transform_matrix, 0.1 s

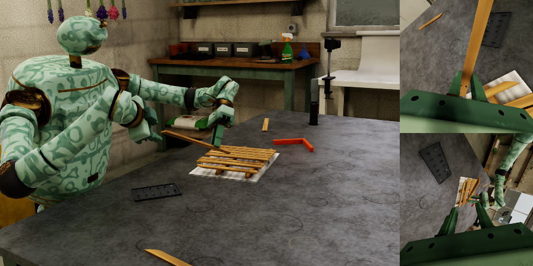R 519 -155 1001, -1 85 -52, -44 47 77, 42. L 587 106 889, 5 -64 -77, -67 55 -50, 21. Base. Camera 1126 -1182 1314, -40 88 -26, 91 41 -4
right matrix: -0.896 -0.445 -0.006 0.519 -0.236 0.465 0.853 -0.155 -0.377 0.766 -0.522 1.001; gripper: 0.042
left matrix: -0.744 -0.667 0.049 0.587 -0.536 0.551 -0.640 0.106 0.400 -0.502 -0.767 0.889; gripper: 0.021
base: 0.000 0.000 0.000

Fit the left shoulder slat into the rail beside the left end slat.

right matrix: -0.646 -0.764 -0.010 0.519 -0.472 0.389 0.791 -0.172 -0.600 0.516 -0.612 0.989
left matrix: -0.888 -0.454 0.064 0.611 -0.436 0.792 -0.427 0.133 0.143 -0.407 -0.902 0.878; gripper: 0.016
